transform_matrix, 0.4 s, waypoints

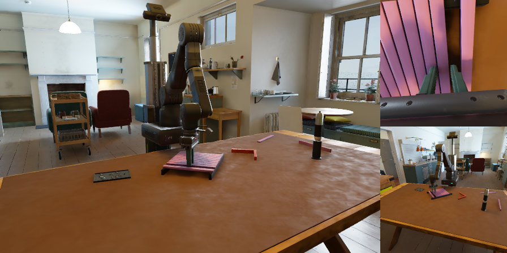R 491 -131 45, 0 0 -100, 67 -74 0, 26. Base. Camera 1447 -700 415, -84 50 -19, 51 86 -1
matrix: 0.739 0.674 -0.001 0.491 0.674 -0.739 -0.002 -0.131 -0.002 0.001 -1.000 0.045; gripper: 0.026
base: 0.000 0.000 0.000

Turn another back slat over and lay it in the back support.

matrix: 0.739 0.674 0.000 0.477 0.674 -0.739 -0.003 -0.144 -0.002 0.002 -1.000 0.114; gripper: 0.036
